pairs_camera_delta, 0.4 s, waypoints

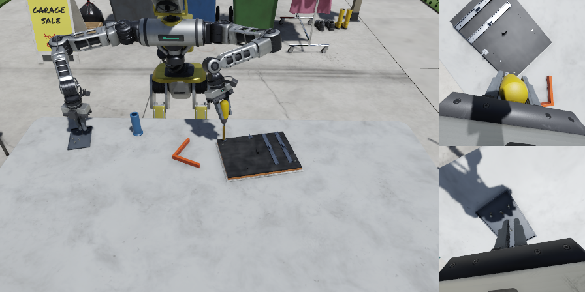R -619 -85 1493, 0 75 67, 99 9 -9, 10. L 24 -132 1367, 26 87 42, -71 46 -53, 37. Base. Camera 978, 0 -75 -66

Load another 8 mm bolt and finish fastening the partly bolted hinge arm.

R: position x=+0 y=+0 z=+0 | L: position x=+0 y=+1 z=+2 grip=-10
